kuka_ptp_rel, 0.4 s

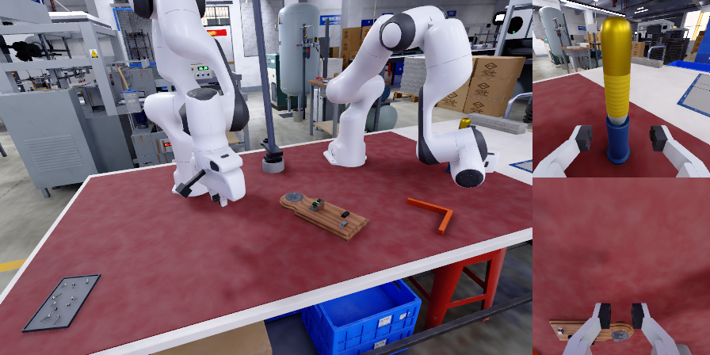R joints -22 -6 33 157 7 28 -113, 449 -290 150, 1 0 -100, -89 -46 -1, 22. L joints 0 36 -16 127 -57 92 -20, 366 650 122, -70 71 0, 71 70 0, 62. Camera 1099 -320 519, -87 22 -44, 28 96 -6

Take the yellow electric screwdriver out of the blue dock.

L: PTP_REL {A1 -0.29, A2 -0.27, A3 -0.34, A4 0.71, A5 -0.54, A6 -0.53, A7 0.25}
